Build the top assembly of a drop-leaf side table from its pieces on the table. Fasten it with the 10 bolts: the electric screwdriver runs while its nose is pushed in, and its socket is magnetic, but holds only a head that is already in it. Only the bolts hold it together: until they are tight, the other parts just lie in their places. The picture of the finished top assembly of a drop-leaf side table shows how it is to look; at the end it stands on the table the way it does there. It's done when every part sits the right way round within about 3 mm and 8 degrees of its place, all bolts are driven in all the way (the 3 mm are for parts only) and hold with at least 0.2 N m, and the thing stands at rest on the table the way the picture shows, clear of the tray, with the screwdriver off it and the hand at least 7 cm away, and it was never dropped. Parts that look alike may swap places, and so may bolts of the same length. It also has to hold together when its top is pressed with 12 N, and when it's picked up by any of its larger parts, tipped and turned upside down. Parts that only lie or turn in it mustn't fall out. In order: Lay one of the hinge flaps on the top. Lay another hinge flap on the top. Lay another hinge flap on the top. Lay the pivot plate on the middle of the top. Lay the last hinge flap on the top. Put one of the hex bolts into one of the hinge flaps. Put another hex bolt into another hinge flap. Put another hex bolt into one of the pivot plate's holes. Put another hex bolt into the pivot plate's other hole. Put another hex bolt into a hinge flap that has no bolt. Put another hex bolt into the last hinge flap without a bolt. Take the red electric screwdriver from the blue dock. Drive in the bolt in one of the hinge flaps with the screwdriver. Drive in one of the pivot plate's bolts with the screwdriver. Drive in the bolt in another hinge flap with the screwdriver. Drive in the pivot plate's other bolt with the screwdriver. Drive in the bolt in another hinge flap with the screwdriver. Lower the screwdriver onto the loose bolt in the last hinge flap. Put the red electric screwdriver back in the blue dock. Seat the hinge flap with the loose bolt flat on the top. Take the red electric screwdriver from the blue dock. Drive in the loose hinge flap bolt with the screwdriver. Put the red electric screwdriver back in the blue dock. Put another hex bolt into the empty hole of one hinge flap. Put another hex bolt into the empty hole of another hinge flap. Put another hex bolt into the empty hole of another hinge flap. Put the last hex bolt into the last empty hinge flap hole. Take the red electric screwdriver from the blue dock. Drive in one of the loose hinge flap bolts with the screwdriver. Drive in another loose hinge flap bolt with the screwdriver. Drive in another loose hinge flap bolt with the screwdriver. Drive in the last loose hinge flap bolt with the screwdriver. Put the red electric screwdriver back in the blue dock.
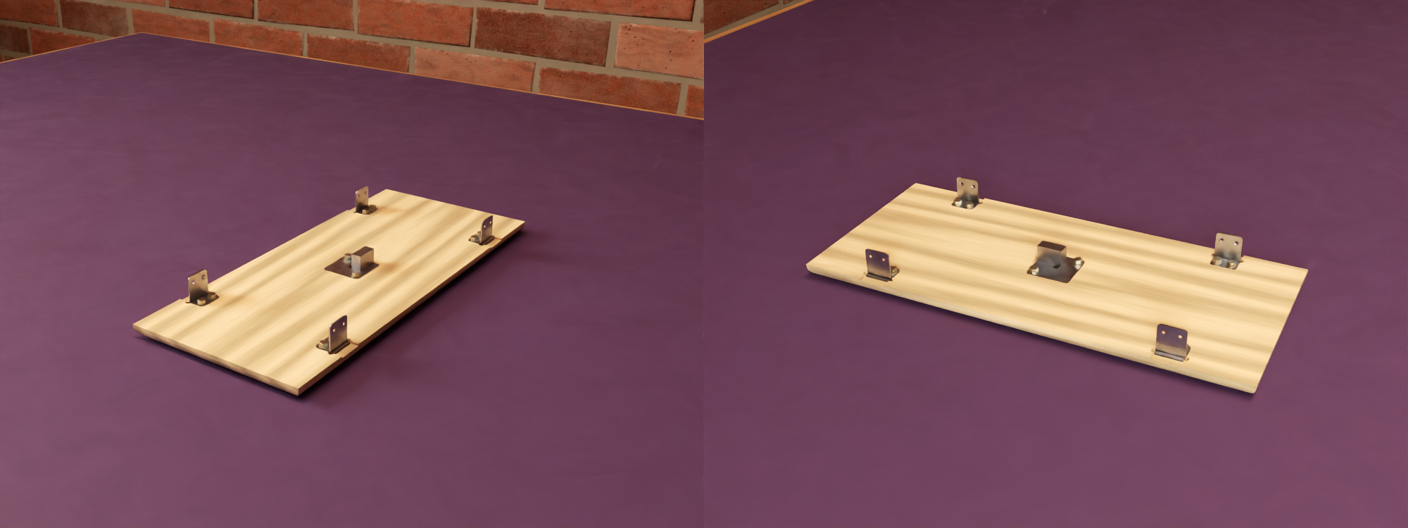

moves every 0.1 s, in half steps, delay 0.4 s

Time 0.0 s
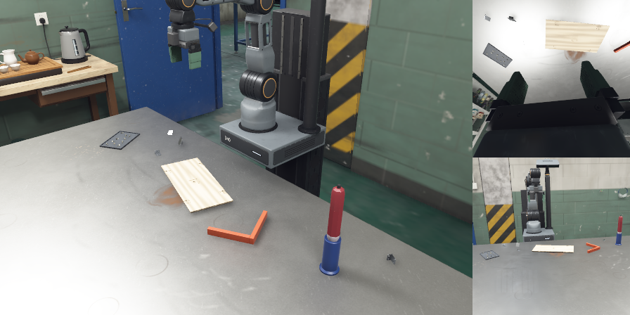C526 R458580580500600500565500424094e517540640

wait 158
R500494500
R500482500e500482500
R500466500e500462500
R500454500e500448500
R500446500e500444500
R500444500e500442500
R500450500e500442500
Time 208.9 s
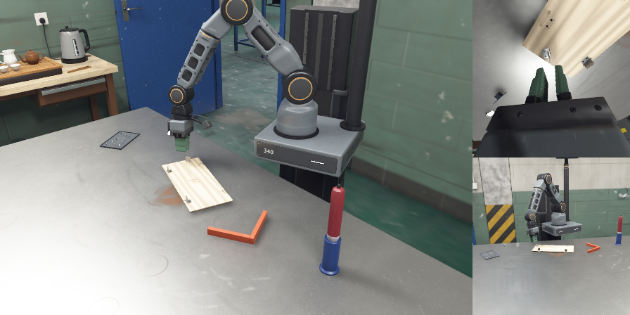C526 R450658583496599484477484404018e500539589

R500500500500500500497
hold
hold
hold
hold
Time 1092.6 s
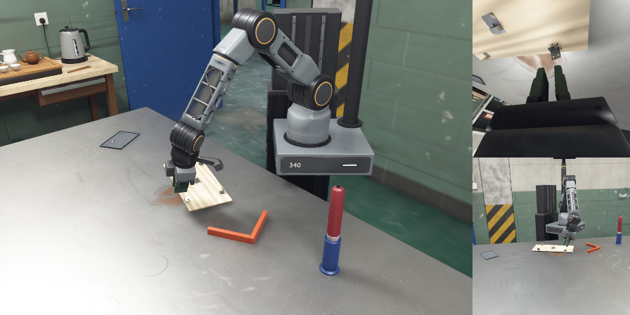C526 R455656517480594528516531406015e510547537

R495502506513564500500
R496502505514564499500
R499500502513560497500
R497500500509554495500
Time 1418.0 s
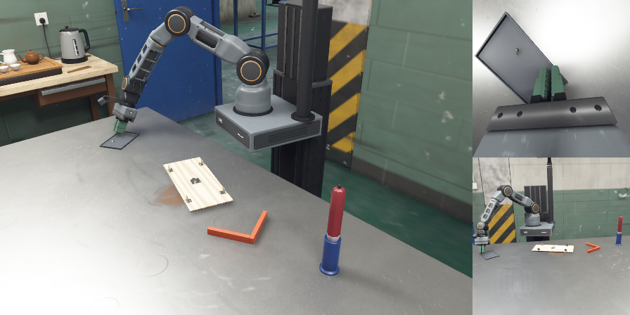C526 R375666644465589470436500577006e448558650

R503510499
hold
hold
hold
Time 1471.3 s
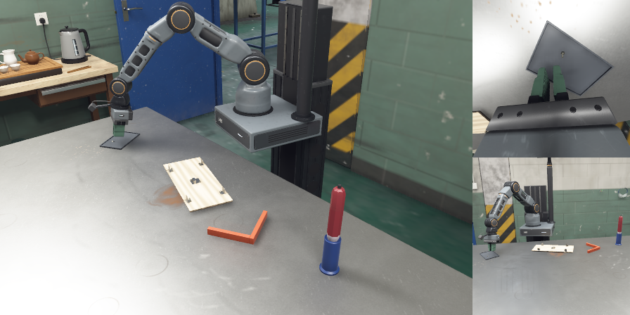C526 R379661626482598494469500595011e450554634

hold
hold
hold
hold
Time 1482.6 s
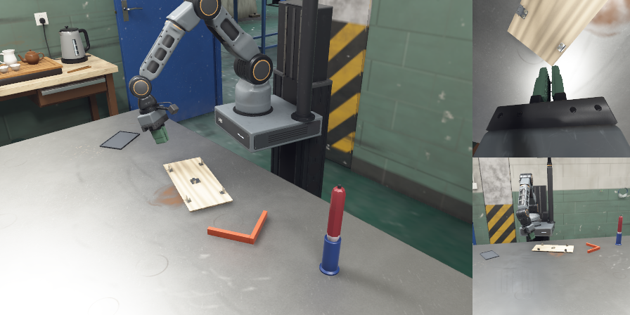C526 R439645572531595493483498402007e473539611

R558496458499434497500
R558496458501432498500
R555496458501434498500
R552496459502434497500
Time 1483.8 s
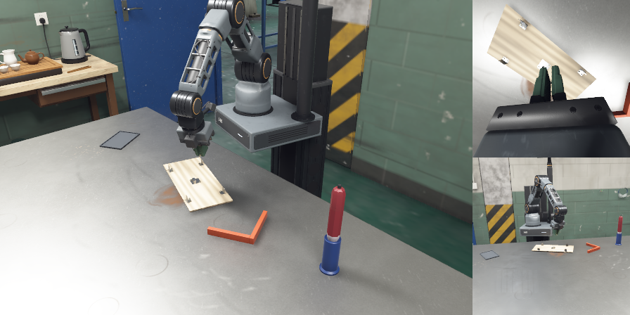C526 R473641544511593536598497479007e493543589

R549496453502432501500
R551496454502432501500
R551496454502434501500
R551494454500434500500
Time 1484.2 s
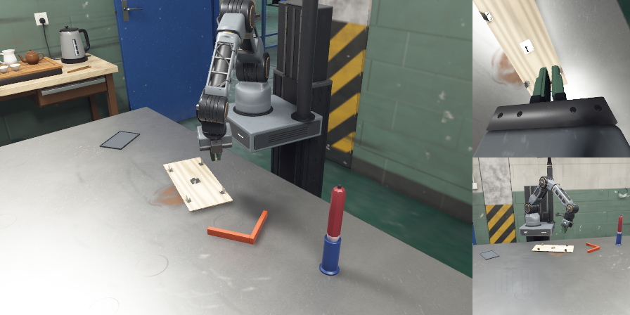C526 R483639535495592539597496523007e500545584

R549492453500432500500
R548494452502432501500
R549496450502434504500
R551500446503434511500
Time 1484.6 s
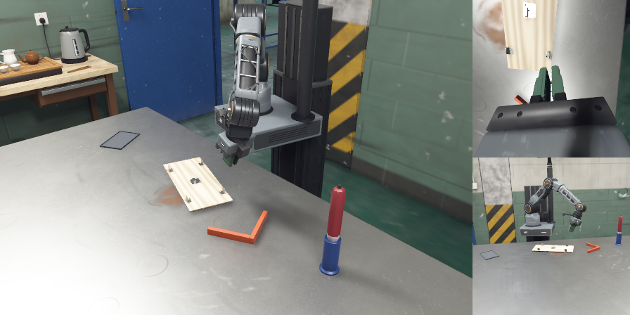C526 R495638523474591531569496572007e511548580

R551510446506438522500
R544524449505446535500
R533534457502458548500
R523540465498470557500
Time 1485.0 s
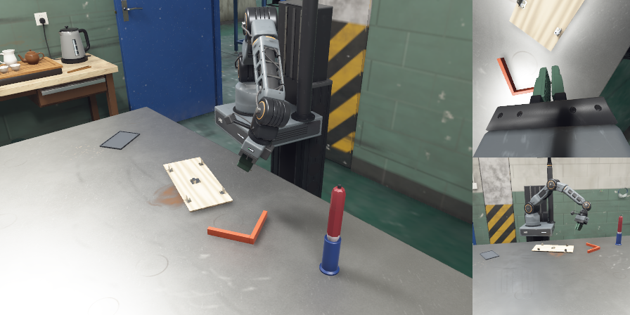C526 R506637512458590516525495597007e520550578

R514544473496484561500
R505546480495492560500
R503546483495496560500
R505544487495498560500
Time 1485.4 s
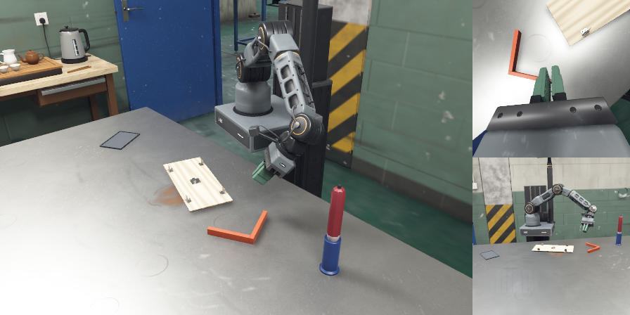C526 R514644502429570500494494600007e531563572

R504542489495498555500
R502532492496498542500
R501520494496498526500
R500510496497498512500
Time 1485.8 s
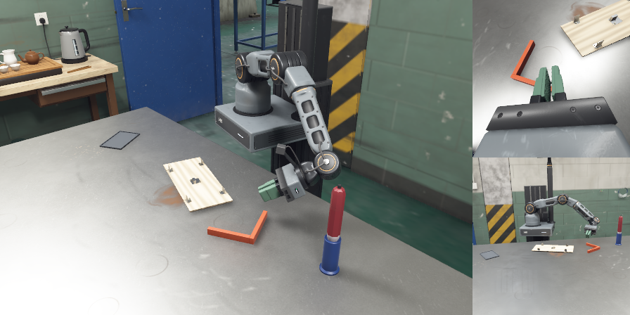C526 R515653498406533495492494600007e540587566

R500504500499500506500
hold
hold
hold
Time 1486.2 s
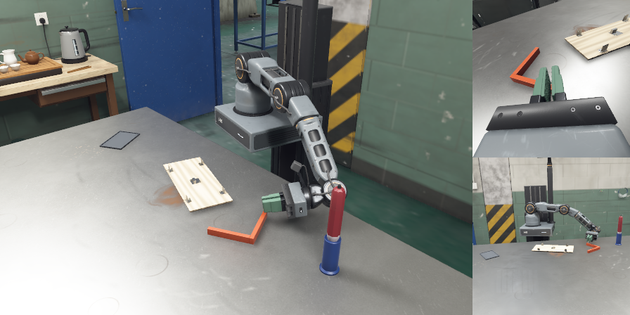C526 R516658496401512493492495600007e541602566

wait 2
R498500499
hold
R498502499
R500504500
R500506500
R500504500
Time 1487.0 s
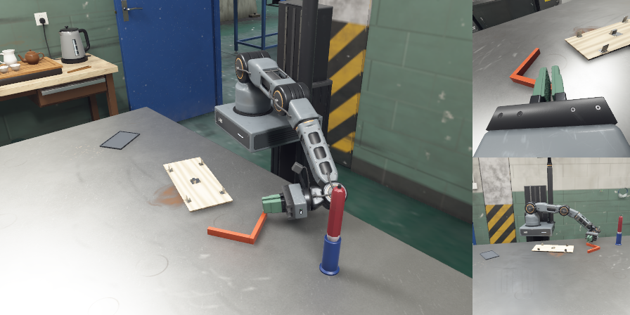C526 R516658496401511493492495600007e541605566

R500504500
R500504500
R500504500
R500504500
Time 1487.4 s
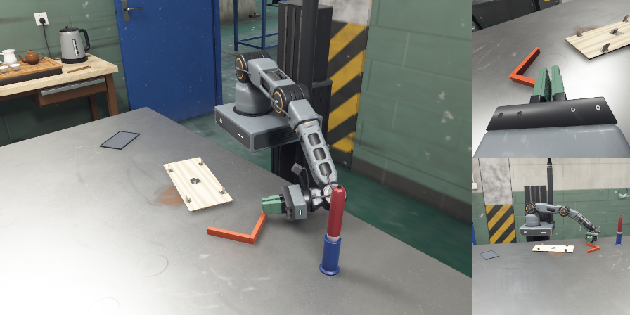C526 R516659496401511493492495600007e541606566

R500500500
hold
hold
hold
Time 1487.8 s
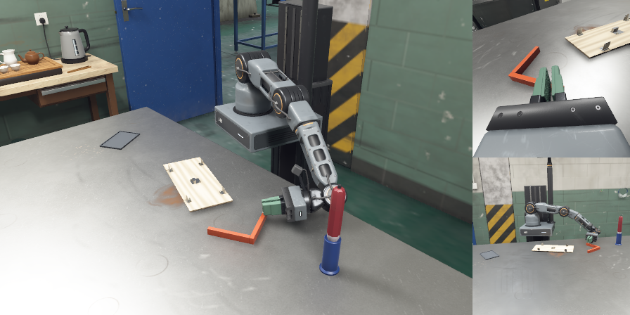C526 R516660496401510493492495600007e541607566

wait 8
R499500502500500500514
hold
hold
hold
hold
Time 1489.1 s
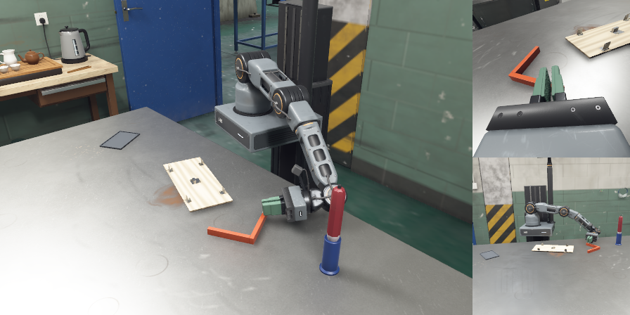C526 R516660496401511493492495600007e541607566

hold
R500500500501500498500
R498498499500500493500
R497498498500500484500
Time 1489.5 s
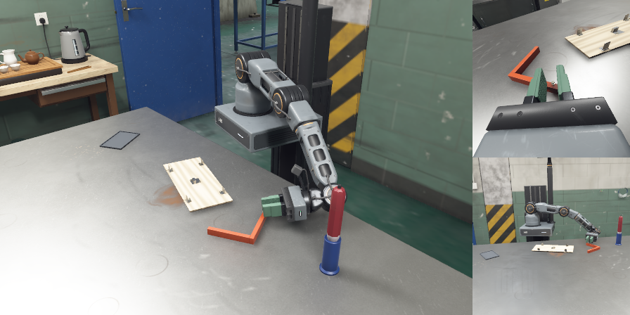C526 R516660496401511493492495600021e541607566

R496498500502500469500
R495500501502500454500
R495500501502500443500
R495502501505500438500
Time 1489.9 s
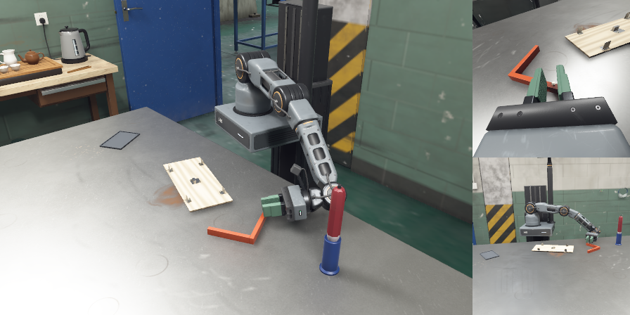C526 R516660496401514493492495600021e541605566

R496502500506500436500
R496502500504498435500
R496504500505496433500
R497506501507496434500
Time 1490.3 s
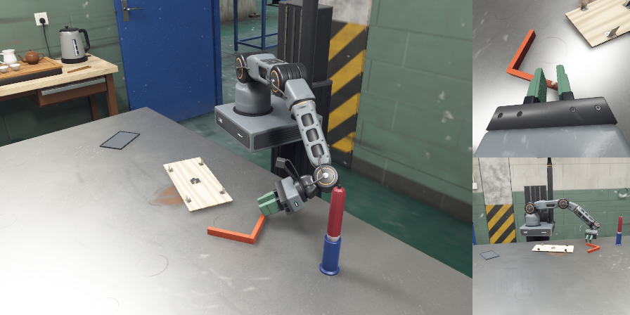C526 R514660496415553494490496599021e537584566

R498508499507494437500
R497508498507492437500
R497506498508492444500
R498506499507494453500
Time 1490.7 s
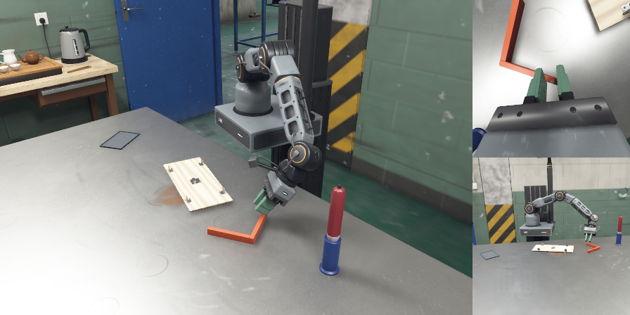C526 R514661497451587495487498599021e526569568

R501506498505496464500
R498504499503496479500
R500502500502498489500
hold
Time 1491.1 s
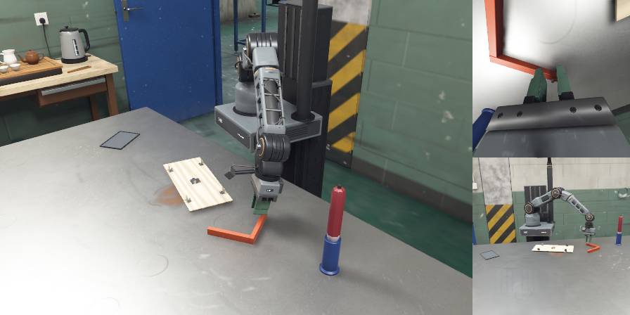C526 R513663496490599499481499598021e516566568

hold
hold
hold
hold
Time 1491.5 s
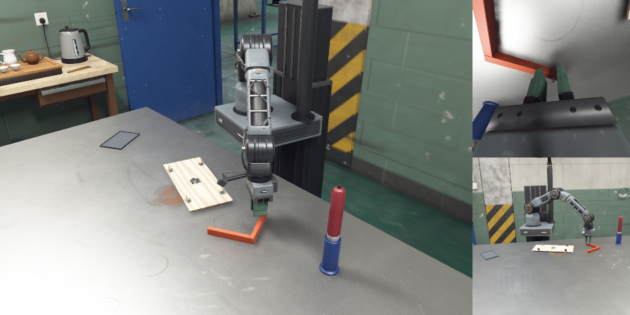C526 R514663496500600500480500598021e514567567

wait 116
R497500501
R495500501500500500496
hold
R497500501
hold
R500500500500500500496
hold
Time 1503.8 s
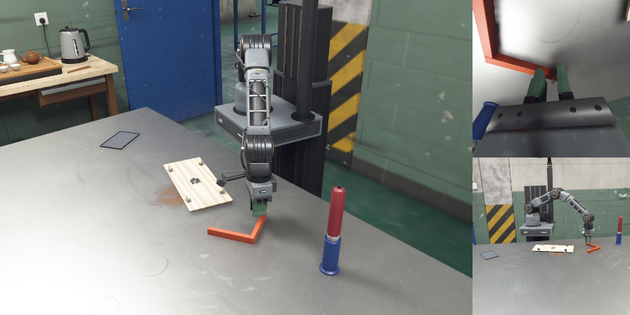C526 R513663496500600500480500598021e513567568

R500500500500500500497
hold
R500500500500500500497
hold
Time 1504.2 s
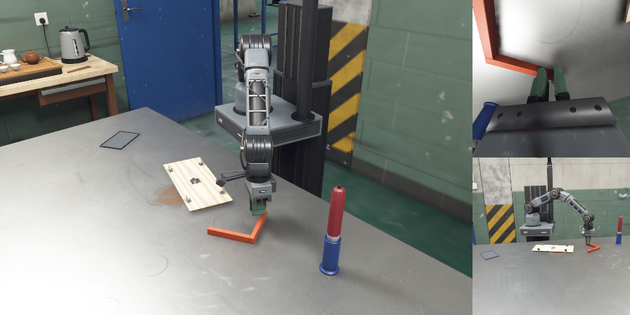C526 R513663496500600500480500598013e513567568

R500500500500500500497
hold
hold
R500500500500500500506
